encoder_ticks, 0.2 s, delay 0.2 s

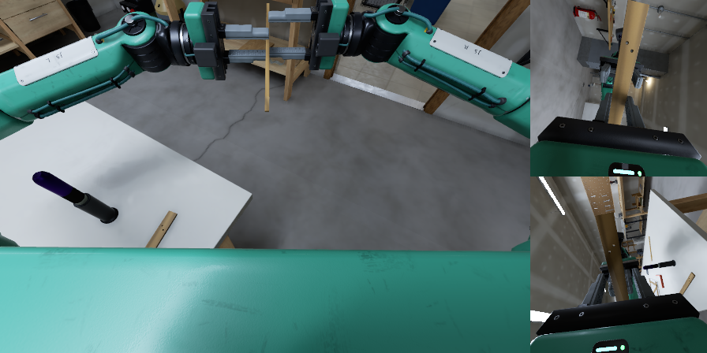R joints 81 47 -76 108 -20 32 18, 558 -13 369, -1 100 -1, 0 -1 -100, 50. L joints 81 49 -75 115 -21 27 21, 521 9 371, 0 -100 0, 0 0 100, 26. Torso joints 554. Base. Camera 124 1 569, 52 0 -86, 1 -100 0
2970,2579,1188,3274,1826,2408,2256,50,2965,2606,1191,3354,1805,2354,2284,26,554,0,0,2048

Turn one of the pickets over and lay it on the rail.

2970,2574,1188,3275,1825,2402,2256,50,2966,2606,1190,3354,1805,2354,2285,19,554,0,0,2048
